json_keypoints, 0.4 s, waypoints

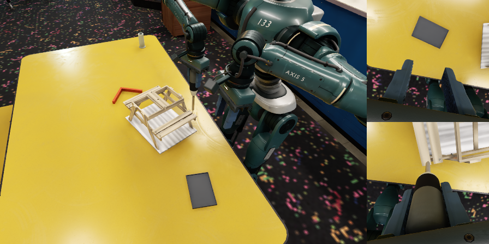R 320 -46 294, 1 0 -100, 34 -94 0, 36. L 388 303 423, 13 -5 -99, 0 -100 5, 40. Base. Camera 667 712 885, -26 -66 -70, -93 37 0
{"right": {"points": [319.7, -46.2, 414.1, 311.0, -19.8, 294.1, 329.9, -72.0, 294.1]}, "left": {"points": [371.8, 308.5, 541.6, 388.0, 273.1, 424.2, 388.0, 333.0, 421.5]}, "base": [0.0, 0.0, 0.000]}

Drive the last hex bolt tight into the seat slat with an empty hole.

{"right": {"points": [316.5, -47.7, 400.4, 313.9, -37.9, 280.4, 320.7, -56.7, 280.4]}, "left": {"points": [371.7, 308.3, 541.8, 387.9, 272.9, 424.4, 387.8, 332.8, 421.7]}, "base": [0.0, -0.1, 0.000]}
